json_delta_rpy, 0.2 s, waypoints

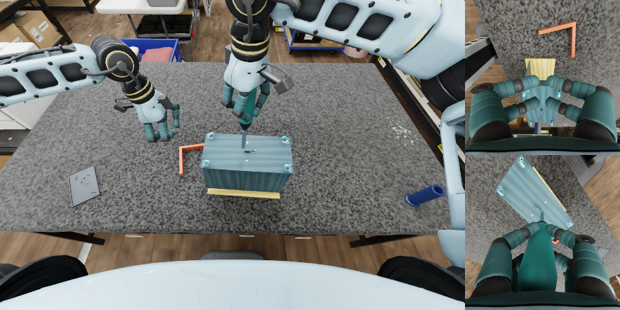R 432 -27 1131, 3 0 -100, -70 71 -2, 7, tips 22 -11 128, 19 12 129, -19 4 126, -19 -8 127. L 455 172 1019, -1 -21 -98, 100 -7 0, 8, tips 19 12 109, 19 -12 109, -19 -12 110, -19 12 110. Base. Head 0 58. Camera 123 1 1435, 53 0 -85, 0 -100 0

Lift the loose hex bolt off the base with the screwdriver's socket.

{"right": {"position": {"x": -10.3, "y": 34.7, "z": 8.3}, "rotation": {"roll": -0.3, "pitch": 0.2, "yaw": 0.0}, "grip": 0.00, "thumb": {"thumb_x": -4.1, "thumb_y": 19.1, "thumb_z": -10.3}, "index": {"index_x": 0.0, "index_y": -32.0, "index_z": -21.5}, "middle": {"middle_x": 0.0, "middle_y": -23.8, "middle_z": -16.8}, "ring": {"ring_x": 0.0, "ring_y": 26.7, "ring_z": -18.2}}, "left": {"position": {"x": -0.2, "y": 0.3, "z": 0.1}, "rotation": {"roll": 0.2, "pitch": -0.1, "yaw": 0.0}, "thumb": {"thumb_x": 0.0, "thumb_y": -0.4, "thumb_z": -0.1}, "index": {"index_x": 0.0, "index_y": 1.6, "index_z": -0.2}, "middle": {"middle_x": 0.0, "middle_y": 0.3, "middle_z": -0.1}, "ring": {"ring_x": 0.0, "ring_y": 0.1, "ring_z": -0.1}}}
